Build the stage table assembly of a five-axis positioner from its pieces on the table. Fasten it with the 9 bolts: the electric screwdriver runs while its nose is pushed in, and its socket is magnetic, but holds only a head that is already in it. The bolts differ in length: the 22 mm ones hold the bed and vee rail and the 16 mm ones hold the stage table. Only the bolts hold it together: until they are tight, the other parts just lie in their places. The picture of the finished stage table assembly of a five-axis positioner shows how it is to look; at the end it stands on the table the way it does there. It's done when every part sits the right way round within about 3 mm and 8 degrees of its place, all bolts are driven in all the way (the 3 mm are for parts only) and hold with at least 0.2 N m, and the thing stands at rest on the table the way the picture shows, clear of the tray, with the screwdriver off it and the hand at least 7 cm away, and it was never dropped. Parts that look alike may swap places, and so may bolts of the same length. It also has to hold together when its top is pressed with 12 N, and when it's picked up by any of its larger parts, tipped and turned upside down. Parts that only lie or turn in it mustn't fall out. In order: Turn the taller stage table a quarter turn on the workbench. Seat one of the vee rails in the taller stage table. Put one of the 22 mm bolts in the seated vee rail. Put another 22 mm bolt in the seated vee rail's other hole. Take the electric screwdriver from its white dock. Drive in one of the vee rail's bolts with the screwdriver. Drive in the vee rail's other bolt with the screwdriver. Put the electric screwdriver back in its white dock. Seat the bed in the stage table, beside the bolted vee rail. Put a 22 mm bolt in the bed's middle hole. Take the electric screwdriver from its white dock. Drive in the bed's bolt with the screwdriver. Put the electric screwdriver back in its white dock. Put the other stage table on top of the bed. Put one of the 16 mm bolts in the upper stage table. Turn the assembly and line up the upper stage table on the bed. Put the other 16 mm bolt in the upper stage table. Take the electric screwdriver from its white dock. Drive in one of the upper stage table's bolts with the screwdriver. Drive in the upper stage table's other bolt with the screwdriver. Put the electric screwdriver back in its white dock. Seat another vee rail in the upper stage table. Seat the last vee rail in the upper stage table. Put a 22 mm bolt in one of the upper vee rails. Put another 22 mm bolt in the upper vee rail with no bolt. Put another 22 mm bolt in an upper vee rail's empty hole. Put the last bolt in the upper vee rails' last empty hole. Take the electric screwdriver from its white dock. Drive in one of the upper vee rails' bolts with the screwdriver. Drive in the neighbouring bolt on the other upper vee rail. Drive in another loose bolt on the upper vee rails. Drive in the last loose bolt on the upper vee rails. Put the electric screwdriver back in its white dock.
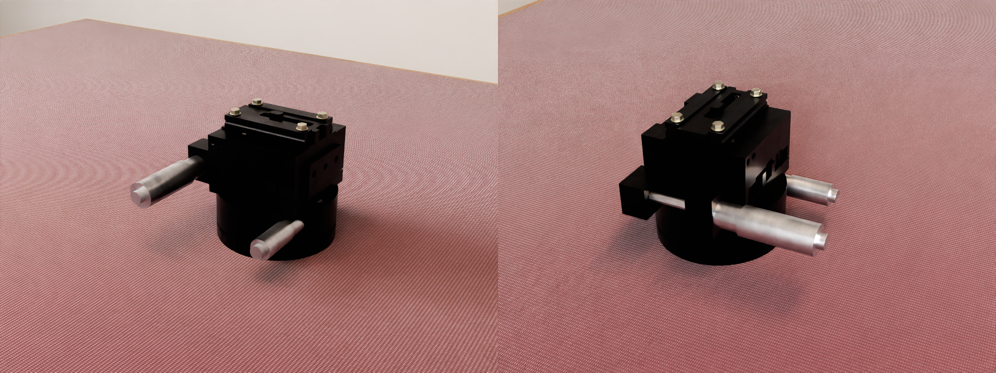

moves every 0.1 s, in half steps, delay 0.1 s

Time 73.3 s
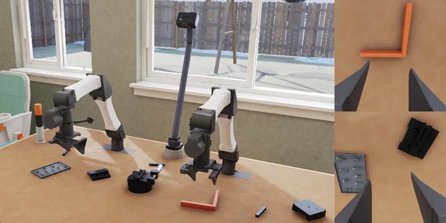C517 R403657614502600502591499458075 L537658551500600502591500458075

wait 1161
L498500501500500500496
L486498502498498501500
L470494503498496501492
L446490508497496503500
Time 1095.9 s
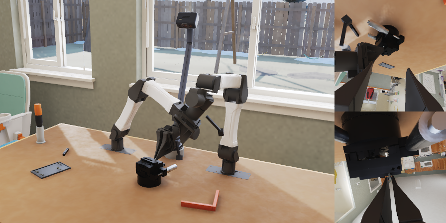C517 R491654599440532427578505438008 L518629585440577521468501405064

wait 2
R502504499
R504506501
R502508501
R502508499
hold
R502506501
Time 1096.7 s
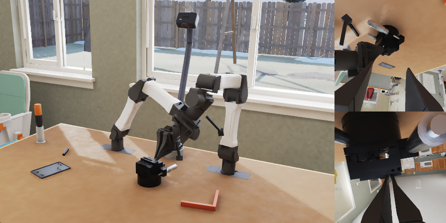C517 R491655599440532427578505438008 L518629585440577521468501405064

hold
hold
hold
hold
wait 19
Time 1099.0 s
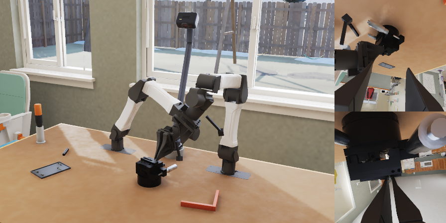C517 R492655599440532427578505438008 L518629585440577521468501405064

hold
hold
hold
hold
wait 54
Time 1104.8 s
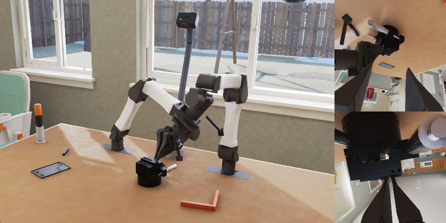C517 R492655599440532427578505438008 L518629585440577521468501405064

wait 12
R499504498
R494504495
R495506497
R497502497500502500500
R498502499500502500504
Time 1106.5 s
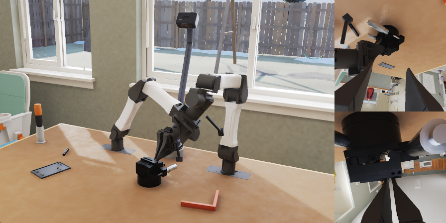C517 R491656599440531426579505438008 L518629585440577521468501405064

R498500499
hold
hold
hold
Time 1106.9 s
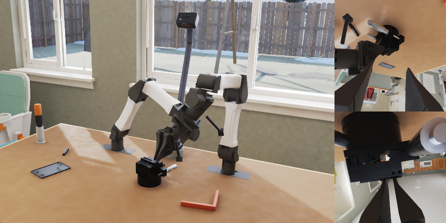C517 R491656599440531427578505438012 L518629585440577521468501405064

hold
hold
hold
hold
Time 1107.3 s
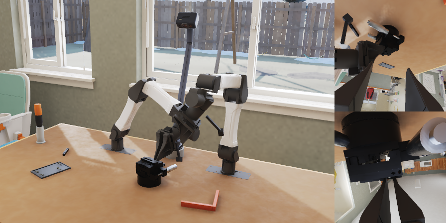C517 R491656599440531427578505438012 L518629585440577521468501405064

hold
hold
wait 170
L499494502499498498500
L499482511497492497500
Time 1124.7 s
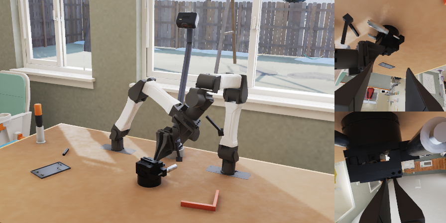C517 R491656599440531427578505438012 L518629585440577521468501405064

L500466519496484495500
L501450531494476495500
L505438538493468496500
L513434548491462499500
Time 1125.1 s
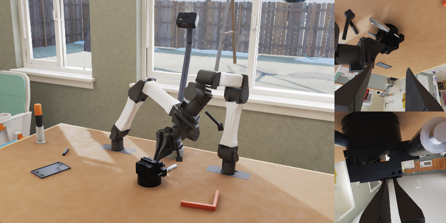C517 R491656599440531427578505438012 L518625588441579516475501403064

L519438555494458502500
L524454559499456504500
L528470558502456506500
L529484554504460507500
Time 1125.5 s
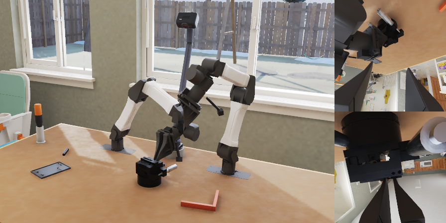C517 R491656599440531427578505438012 L520615597439579499498498400064

L529494546505464509500
L523498535505470509500
L518500524504478507500
hold
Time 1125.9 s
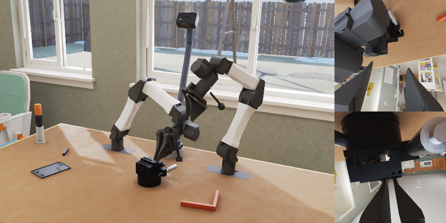C517 R491656599440531427578505438012 L525612605436576488520501402064

hold
hold
R500496500
R504486505500500500500
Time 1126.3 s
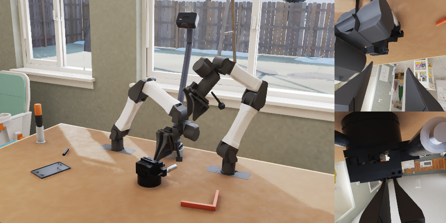C517 R491656599440531427578505438012 L526612607436575486525503403064

R507474508
R515464514500498500500 L500500500
R520458519499496498500
R523452520496496495500
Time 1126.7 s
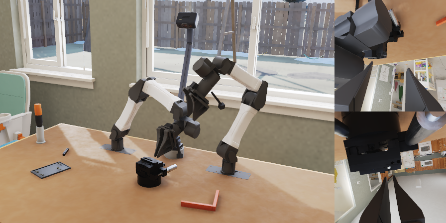C517 R492651601440531426578505438012 L526612607436575486525503403064

R515446516491496492500
R507444510488498489500
R501456504489500491500
hold
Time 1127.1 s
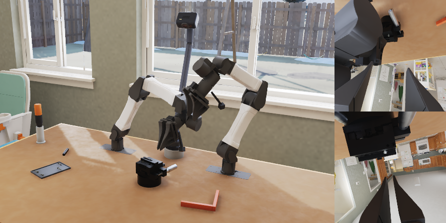C517 R494644603442530424580500440012 L526612607436575486525503403064

R501484502
hold
hold
hold
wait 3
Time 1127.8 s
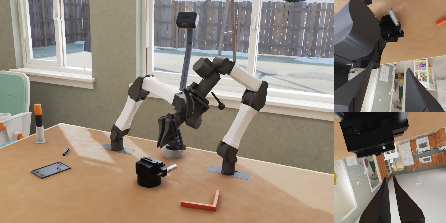C517 R494642603442530424579498439012 L526612607436575486525503403064

hold
hold
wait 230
R491492505
R476492511498500499505
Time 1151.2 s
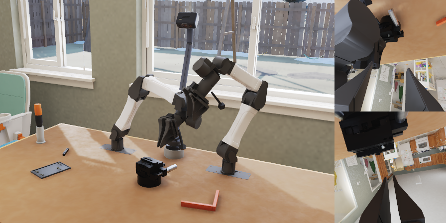C517 R494642603442530424579498439012 L526612607436576486525503403064

R460494519499500498500
R446496521502502499508
R425496515506508498500
R402496507510516499513
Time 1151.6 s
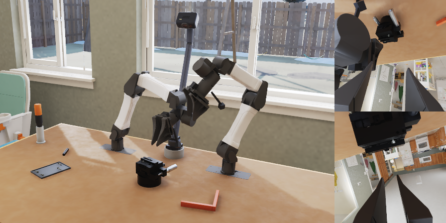C517 R487641606442530424579497439025 L526612607436576486525503403064

R385496501514524498500
R378498504518526497514
R376498511519528494500
R372498520519528492514
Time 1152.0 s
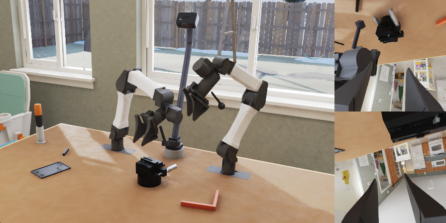C517 R468641606433537435570502429052 L526612607436576486525503403064

R375500528518528490500
R374506538518528490500
R377510548518528490500
R379514556517526488500
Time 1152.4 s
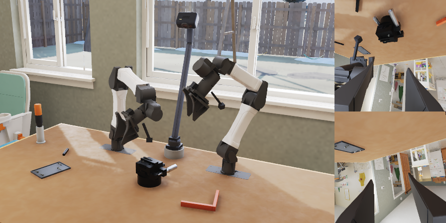C517 R447641611425546452557507418066 L526612607436576486525503403064

R385516560517528487500
R386516564518528482500
R385512562517530480500
R385508560516532478500
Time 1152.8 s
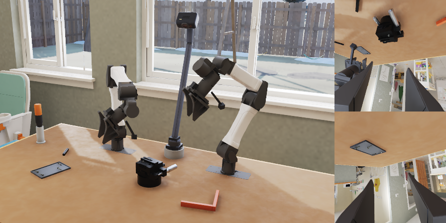C517 R426643621423557470543512411066 L526612607436576486525503403064

R385504560513534475500
R385500562509532474500
R389494569505530475500
R394490576504528478500
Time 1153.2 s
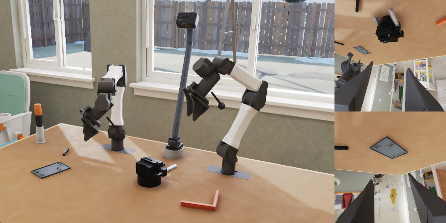C517 R406644631428569489527513405066 L526612607436576486525503403064

R400488583500528479500
R405484585496526480500
R412480589493524485500
R420476593491522490500
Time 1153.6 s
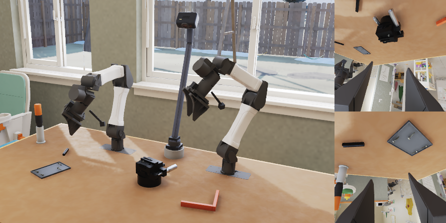C517 R389642645436577501512511401066 L526612607436576486525503403064

R426474600489520493500
R429468603489518497500
R427466602490516501500
R421466597491516505500
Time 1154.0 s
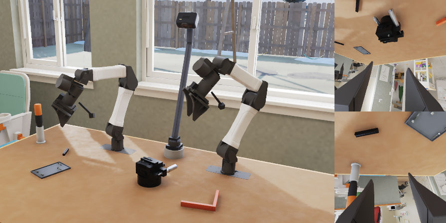C517 R376638662440580504501506400066 L526612607436576486525503403064

R416466595494514508500
R413470593497514509500
R417472597499512509500
R422472599499512509500
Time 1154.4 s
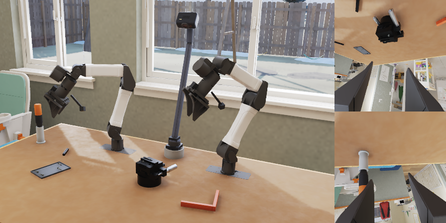C517 R362633679437577507492502400066 L526612607436576486525503403064

R428472601501510510500
R433474604502510512500
R444478599503508511500
R457484591503508510500
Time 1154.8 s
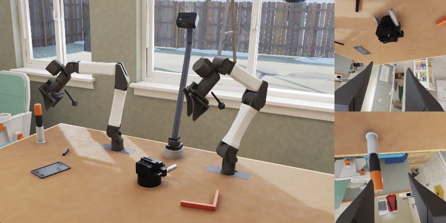C517 R350629696433574511486502401066 L526612607436576486525503403064

R466494573504506507500
R470506553
R473514533501502504500
R474514518
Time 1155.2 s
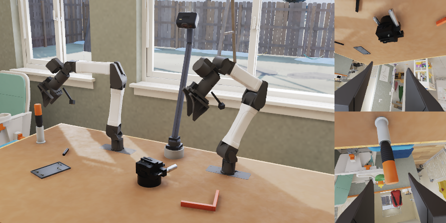C517 R344629707431571514483503402066 L526612607436576486525503403064

R480512508
hold
hold
R499508502
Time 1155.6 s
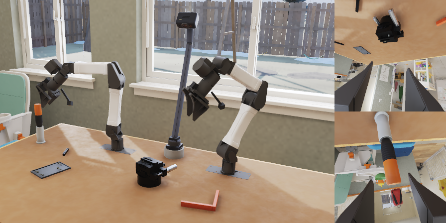C517 R341630709430570515482503402066 L526612607436576486525503403064

hold
hold
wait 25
R492512502
R482520503
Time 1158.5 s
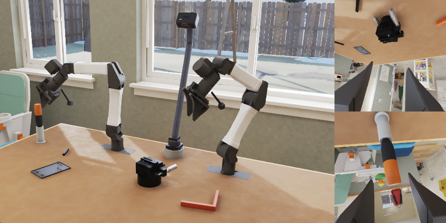C517 R341630709430570515482503402066 L526612607436576486525503403064

R476526503502500499500
R475528506
R475528506
R471528502
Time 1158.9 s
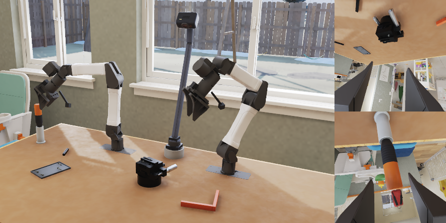C517 R338633709430570515482504402066 L526612607436576486525503403064

R471530502
R471534501501500498500
R473534500
R474534497
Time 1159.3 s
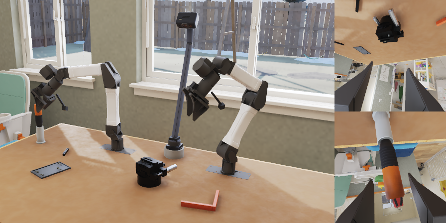C517 R333637710430570516482504402066 L526612607436576486525503403064

R477530501
R479524500
R485518500
R492512500500498500500
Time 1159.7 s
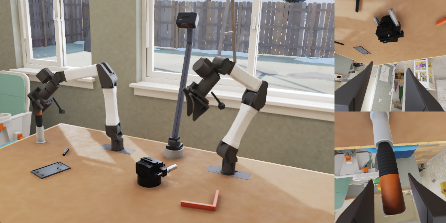C517 R329642710430570516482505402066 L526612607436576486525503403064

R496506499
hold
hold
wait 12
R498506499500500500460
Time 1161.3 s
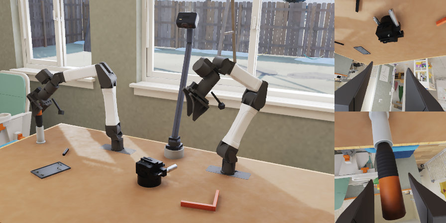C517 R328643710430570515483505402066 L526612607436576486525503403064

R498506499500500500460
R498506501499500498460
R499506498499500498490
R499506496499498498490
R499506498499500498490
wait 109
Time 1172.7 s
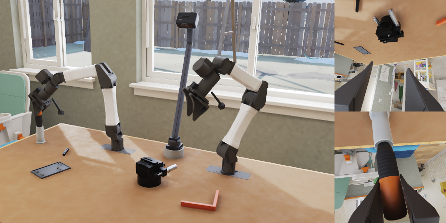C517 R328643710430570516483505402037 L526612607436576486525503403064

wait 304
R497496497500500500500
R495482497501500502500
R491468499500500506500
R489454499500500508500
R485446498502500512500
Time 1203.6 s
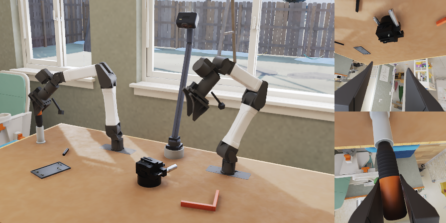C517 R328642710430570516482505402037 L526612607436575486525503403064

R482438501502500514500
R478430503503500518500
R474416504502500520500
R472404504503502522500
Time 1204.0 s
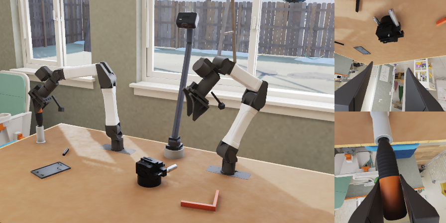C517 R329638710431571516483505402037 L526612607436575486525503403064

R473390502
R476380505
R478374503505500522500
R481370500
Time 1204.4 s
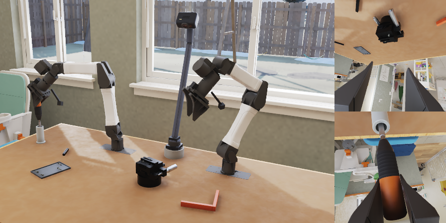C517 R328629710430570516482505402037 L526612607436575486525503403064

R486370496504498520500
R494376475501492518500
R505388446501486518500
R516410416501478518500
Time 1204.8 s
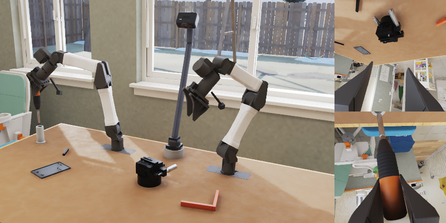C517 R328614709429569516483505402037 L526612607436575486525503403064

R524432394499472517500
R536446385499468517500
R546448384498466520500
R559452384498466520500
